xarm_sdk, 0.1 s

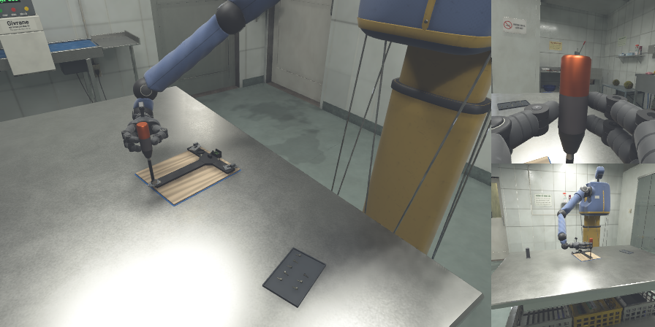R 807 -400 168, 30 95 8, 95 -30 -1, 29, tips 0 -26 176, 15 25 178, -15 25 178. Base. Camera 1064 524 669, -48 -69 -54, -82 57 0
arm.set_servo_cartesian([806.9, -399.8, 168.3, -9.9, -85.5, -97.5])
arm.set_gripper_position(162)
arm.move_thumb(0.0, -26.4, 175.9)
arm.move_index(15.2, 25.1, 178.1)
arm.move_middle(-15.2, 25.1, 177.9)
base.move(0.0, 0.0, 0.0)

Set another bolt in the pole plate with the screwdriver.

arm.set_servo_cartesian([806.9, -400.0, 171.1, -9.0, -85.8, -98.2])
arm.set_gripper_position(78)
arm.move_thumb(0.0, -6.4, 168.8)
arm.move_index(15.2, 8.7, 172.2)
arm.move_middle(-15.2, 9.0, 172.8)
base.move(0.0, 0.1, 0.0)
